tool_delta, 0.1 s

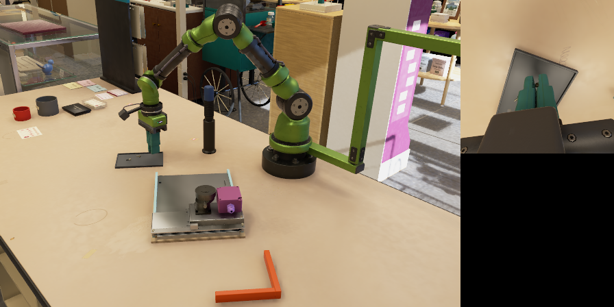R -232 619 1305, 0 100 0, 63 0 -78, 6. Camera 658, 1 44 90, 100 -2 0

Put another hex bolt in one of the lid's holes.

R498499501500500462494
